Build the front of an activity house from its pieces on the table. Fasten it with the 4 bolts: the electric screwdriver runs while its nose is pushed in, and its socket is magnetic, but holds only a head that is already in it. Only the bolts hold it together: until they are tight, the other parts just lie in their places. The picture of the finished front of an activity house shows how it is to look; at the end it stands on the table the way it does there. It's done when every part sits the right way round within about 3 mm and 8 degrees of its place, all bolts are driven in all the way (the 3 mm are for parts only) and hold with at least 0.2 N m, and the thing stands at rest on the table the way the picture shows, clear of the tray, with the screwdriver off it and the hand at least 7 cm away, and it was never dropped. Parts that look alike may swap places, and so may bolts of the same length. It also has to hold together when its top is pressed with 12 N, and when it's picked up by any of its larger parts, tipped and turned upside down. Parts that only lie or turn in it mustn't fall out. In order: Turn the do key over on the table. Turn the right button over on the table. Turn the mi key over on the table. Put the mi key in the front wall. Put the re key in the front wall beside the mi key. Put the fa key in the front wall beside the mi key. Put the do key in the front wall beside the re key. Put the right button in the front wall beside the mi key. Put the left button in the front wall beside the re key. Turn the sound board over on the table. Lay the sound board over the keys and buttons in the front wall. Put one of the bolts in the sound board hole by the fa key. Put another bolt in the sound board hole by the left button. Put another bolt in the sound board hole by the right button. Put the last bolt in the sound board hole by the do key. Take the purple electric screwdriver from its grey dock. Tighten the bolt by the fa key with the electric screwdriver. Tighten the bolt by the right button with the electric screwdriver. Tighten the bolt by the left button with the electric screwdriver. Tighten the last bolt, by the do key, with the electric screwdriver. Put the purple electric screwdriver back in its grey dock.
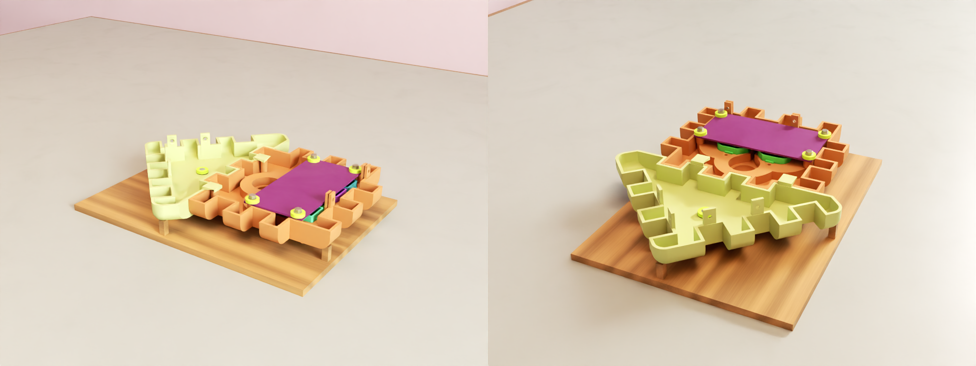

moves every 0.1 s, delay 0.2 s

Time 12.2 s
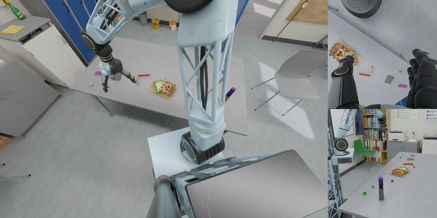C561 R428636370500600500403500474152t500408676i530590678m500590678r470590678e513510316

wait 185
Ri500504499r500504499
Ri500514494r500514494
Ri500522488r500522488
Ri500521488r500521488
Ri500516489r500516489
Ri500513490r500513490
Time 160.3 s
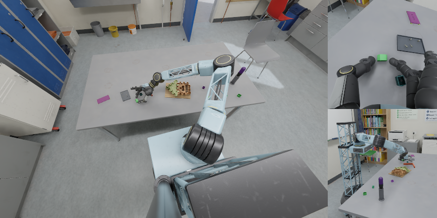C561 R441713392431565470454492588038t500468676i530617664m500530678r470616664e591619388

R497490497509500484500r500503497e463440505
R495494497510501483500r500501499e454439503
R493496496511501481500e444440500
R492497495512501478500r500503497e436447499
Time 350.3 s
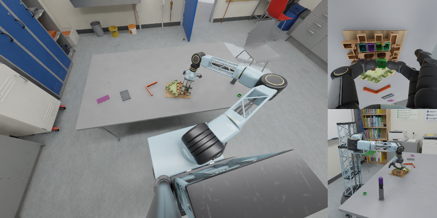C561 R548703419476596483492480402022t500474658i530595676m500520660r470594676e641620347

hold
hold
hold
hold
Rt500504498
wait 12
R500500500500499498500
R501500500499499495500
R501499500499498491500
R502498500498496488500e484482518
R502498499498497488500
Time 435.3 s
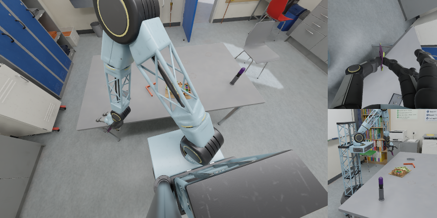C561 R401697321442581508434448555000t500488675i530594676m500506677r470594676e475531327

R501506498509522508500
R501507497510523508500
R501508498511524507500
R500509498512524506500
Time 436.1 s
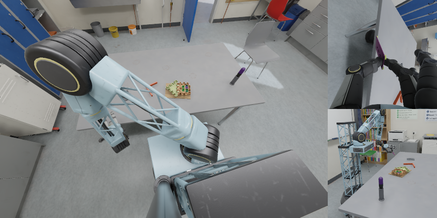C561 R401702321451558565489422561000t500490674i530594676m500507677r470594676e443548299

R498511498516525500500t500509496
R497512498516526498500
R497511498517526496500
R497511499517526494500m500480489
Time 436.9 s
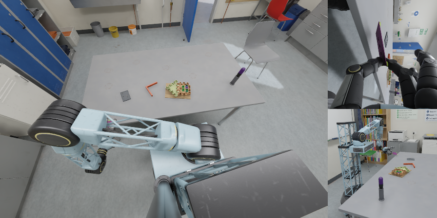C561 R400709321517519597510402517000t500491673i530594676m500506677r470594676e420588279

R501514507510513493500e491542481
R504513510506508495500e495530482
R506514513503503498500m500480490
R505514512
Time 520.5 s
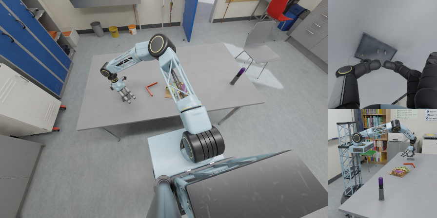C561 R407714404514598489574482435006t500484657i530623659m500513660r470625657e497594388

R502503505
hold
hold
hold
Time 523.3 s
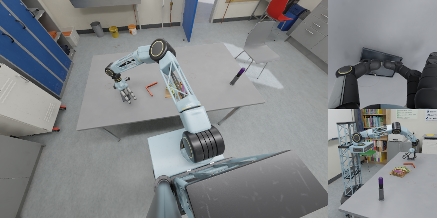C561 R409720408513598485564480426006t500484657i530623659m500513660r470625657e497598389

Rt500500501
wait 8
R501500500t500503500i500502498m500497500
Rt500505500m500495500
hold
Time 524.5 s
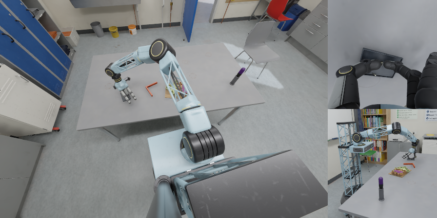C561 R409720408513598485564480426005t500485658i530623659m500513660r470625657e497598389

Rt500504500m500495500
Rt500500499m500498499r500499501
Rt500502499i500499500m500496498r500494505
R499499501i500497502r500493506
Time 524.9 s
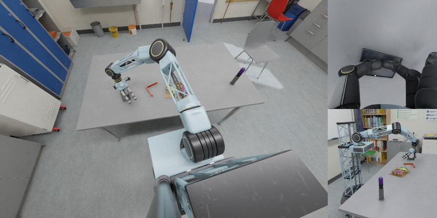C561 R409720408513598485564480426000t500488658i530622659m500509661r470625657e497598389

R498499502i500496503m500496498r500493506
R498499503t500502499i500499501r500492506
R498498504i500501499r500493505
R498498503i500504496m500497499r500496503
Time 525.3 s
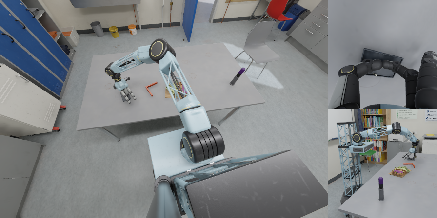C561 R408720409513598485564480426000t500488658i530614666m500508660r470617663e497598389

Rt500499499i500505496m500501499r500504497
Rt500497500i500508493m500504500r500510492
Rt500496500i500508493m500505500r500511491
Ri500504496
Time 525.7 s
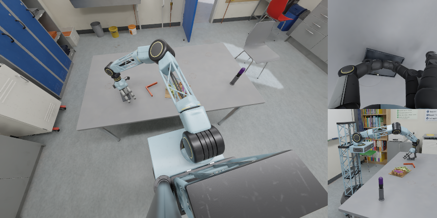C561 R408720410513598485564480426000t500487658i530621661m500509660r470617663e496599389

Ri500503497
Ri500503497
hold
R499498499i500503497
R498494498i500503497
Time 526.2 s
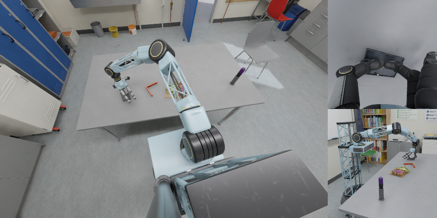C561 R408720410513598485564480426005t500485658i530619662m500513660r470625657e496599389

R496489497i500506494
R495484497
R495482497
R496485496
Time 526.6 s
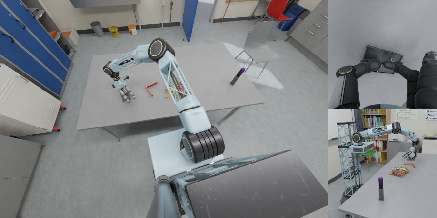C561 R406715409513598485564480426005t500485658i530618663m500513660r470625657e496596388

R498490497
hold
R500499500
hold
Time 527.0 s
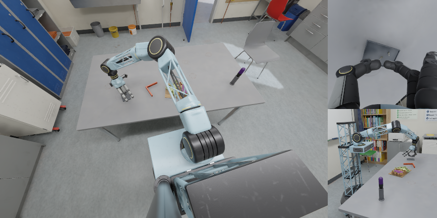C561 R405711408513598485564480426005t500485658i530619662m500513660r470625657e496593387

hold
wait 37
R501500500501503500500
R501500499501507500500
R502501499502514500500
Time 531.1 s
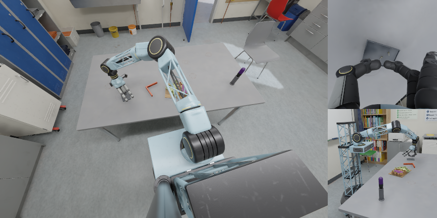C561 R405711408513598485563480425005t500485658i530619662m500513660r470625657e496593387

R503502500502521500500
R503502500503527500500e506492500
R503502499503531499500
R503502499502533499500
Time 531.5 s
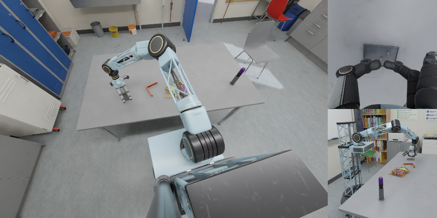C561 R406712407509599486537483409005t500485658i530619662m500513660r470625657e498590387

R503501499502533500500
R504502500501533500500
R504502499500533499500
R504502499500533499500e504490498
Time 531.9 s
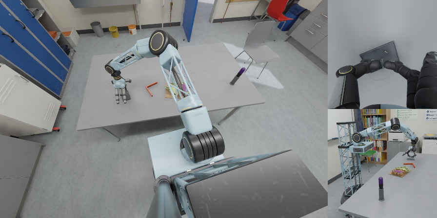C561 R407713407503599486488486402005t500485658i530619662m500513660r470625657e499584385

R503501499500533499500
R504501500499533500500
R503502499499532500500
R504503499498532499500
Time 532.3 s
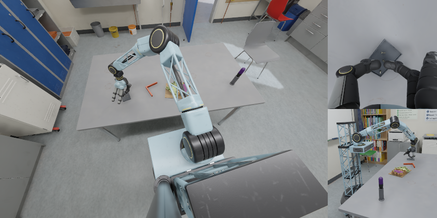C561 R408714407497599485441486420005t500485658i530619662m500513660r470625657e500579384

R504502500498533499500
R504502500497533500500
R503501500497533500500
R504502499496533499500
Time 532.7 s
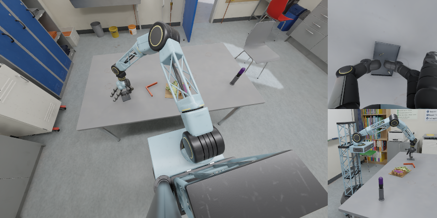C561 R410715406490598485410485459005t500485658i530619662m500513660r470625657e500574381

R504502498496532499500
R504501499495532500500
R503501498495532500500
R503502499494532500500
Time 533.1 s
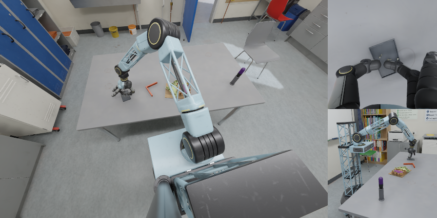C561 R411716406484598486401485509005t500485658i530619662m500513660r470625657e499569379

R503502499493532500500
R504503500493532499500
R503503499493531499500
R502503498493528500500
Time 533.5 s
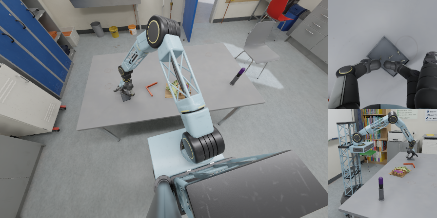C561 R412717406478596486418489556005t500485658i530619662m500513660r470625657e497566376

R503502500494523500500
R502500500496516500500e503498500
R501500499498509500500
R501500499499504500500
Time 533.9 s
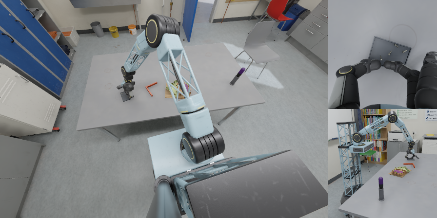C561 R413718405473595486443496582005t500485658i530619662m500513660r470625657e498565376

hold
hold
R500500500
hold
hold
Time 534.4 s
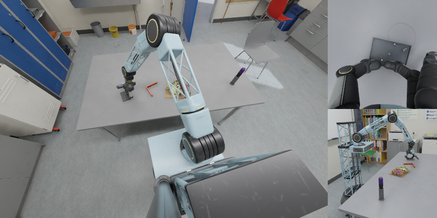C561 R413718405473595486445497584005t500485658i530619662m500513660r470625657e498565376

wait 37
R499502499500501500500
R498505498500503500500
R498506498500503500500
R498504499
R499502500
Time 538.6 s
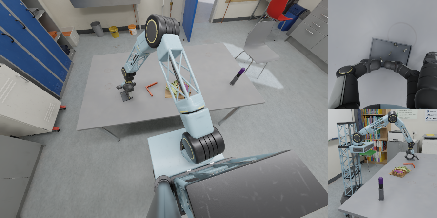C561 R413719405472595487448497585005t500485658i530619662m500513660r470625657e497565376

hold
hold
hold
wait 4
R500501500
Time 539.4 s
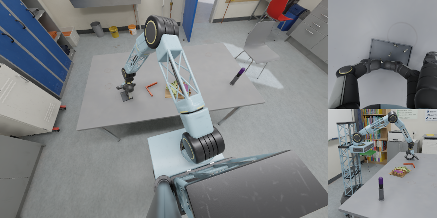C561 R412720405472595487448497585005t500485658i530619662m500513660r470625657e496566376

R500502500
R500502500
R500502500
R500502500
R500500500
hold
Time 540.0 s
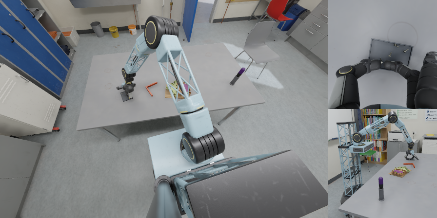C561 R412721405472595487448497585005t500485657i530619662m500513660r470625657e496566376

Rt500499501
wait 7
Rt500499502
hold
hold
hold
Rt500498501
hold
R500500500
R500498500
hold
R499499500
Rt500501499
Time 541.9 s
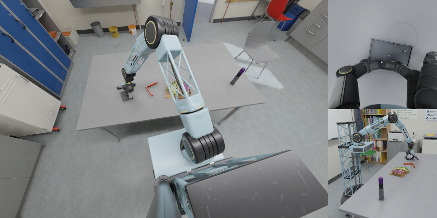C561 R412720405472595487448497585006t500484659i530619662m500513660r470625657e496566376

hold
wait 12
R500501500
R500502500
hold
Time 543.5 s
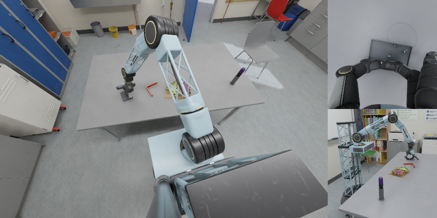C561 R412720405472595487448497585006t500484658i530619662m500513660r470625657e496566376

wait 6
Rt500502500m500498500
Rt500505500m500495500
hold
Rt500504500m500495500
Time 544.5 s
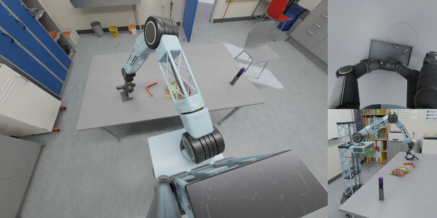C561 R412721405472595487448497585003t500486658i530619662m500512660r470625657e496566376

Rt500499500m500499499
Rt500501499i500504497m500496497r500496503
Ri500501499r500493506
Rt500502499i500499501m500496498r500493506
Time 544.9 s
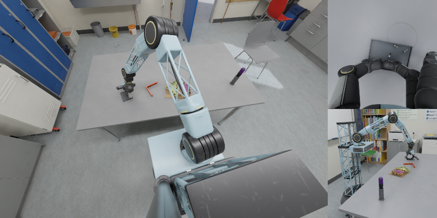C561 R412721405472595487448497585000t500487658i530619662m500510660r470624657e496566376

Ri500496503r500492506
Ri500495504r500492506
R500500499r500492506
R501499499i500496503r500492506
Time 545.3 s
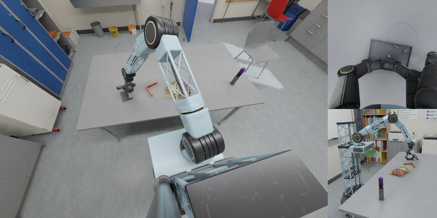C561 R412720405472595487448496585000t500487658i530617664m500510660r470618662e496566376

R501498499
R500496499r500493505
R499495500i500498501
R499495501
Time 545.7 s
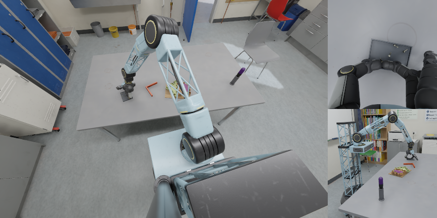C561 R412719405472595488448496585000t500487658i530613666m500509660r470613666e496565375

R500495501i500498501m500497498r500497502
Ri500497502
Ri500496502r500498501
R500500500
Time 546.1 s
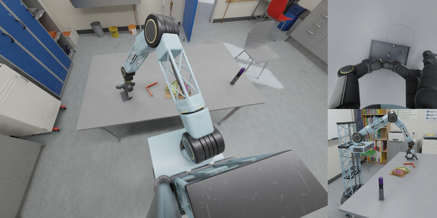C561 R412717405472595487448496585000t500488658i530611668m500509660r470609669e496564375

hold
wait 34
R502498500i500501500m500497499r500501499
R504495501i500502499m500498499r500502499
R512493506501498501500i500503498r500503498
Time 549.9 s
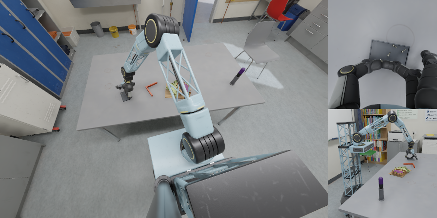C561 R412717405472595487448497585000t500488658i530608669m500509660r470608670e497564375

R521492512502496501500i500503498r500504498
R532492517503495501500i500504498r500503498
R538493518503494502500i500503498r500503498
R543494518503493502500i500502499
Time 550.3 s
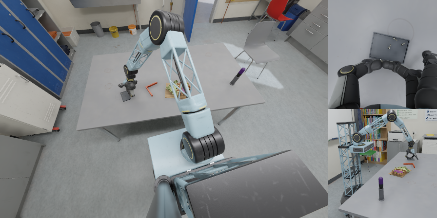C561 R421714409472595489444493583000t500488658i530612667m500509660r470612667e504561376

R547494516503492502500i500501499r500502498
R548493514503492502500
R548493513503493501500i500501499
R548495513504493501500r500501499
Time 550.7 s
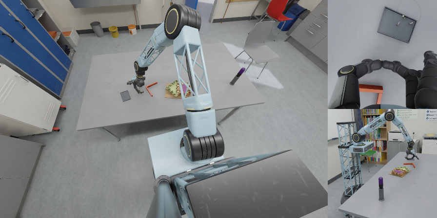C561 R440711416470595490435487575000t500488658i530614666m500509660r470613666e522558378

R546496513504493501500
R546496512503493501500r500501500
R546496510503492501500t500501500
R546496508503492502500
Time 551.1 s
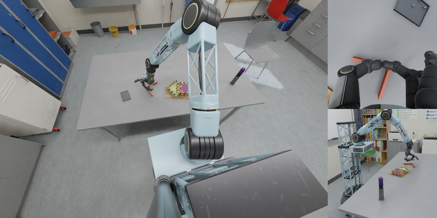C561 R461709422469595493428482567000t500488658i530614665m500509660r470615665e539555378

R547496506503493502500
R548495505504493501500
R549495503504492501500
R551494500504491502500e549499486
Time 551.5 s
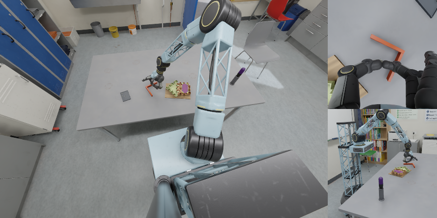C561 R481707424468594494421476557000t500488658i530615665m500509660r470615665e557554375

R556495497505491501500
R557495496505491501500
R555496496505490501500
R555497494505490502500
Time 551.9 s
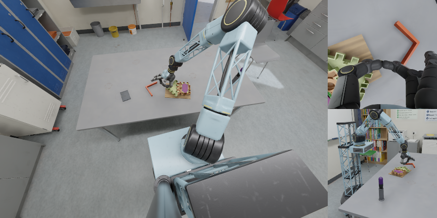C561 R505704424466594497415471543000t500488658i530615665m500509660r470615665e578552368

R554497490505490502500
R554498487505490501500
R552499485505491501500
R550500484505491501500e544505469
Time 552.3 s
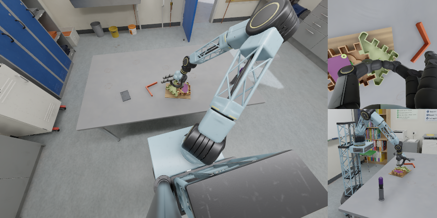C561 R528703420464593500410466527000t500488658i530615665m500509660r470615665e599552357

R548502483505491501500
R539505486504492501500
R529507488503494500500i500501499
R518507493502497500500
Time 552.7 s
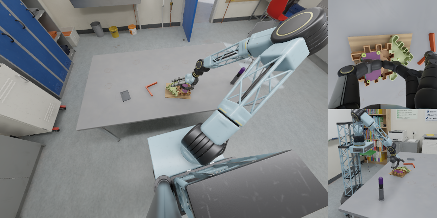C561 R548704413462593502408463512000t500488658i530615665m500509660r470615665e616555344

R509506496501499500500
hold
hold
R500500500
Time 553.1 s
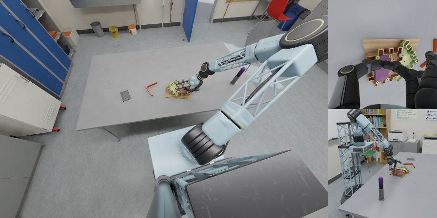C561 R554706411462593503408462508000t500488658i530615664m500509660r470615665e620557341

hold
hold
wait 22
R502502500
R503503499
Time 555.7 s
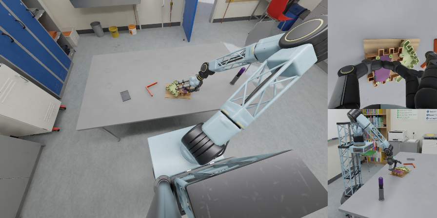C561 R554706411463593503408462508000t500488658i530615664m500509660r470615665e620557342

hold
hold
hold
hold
hold
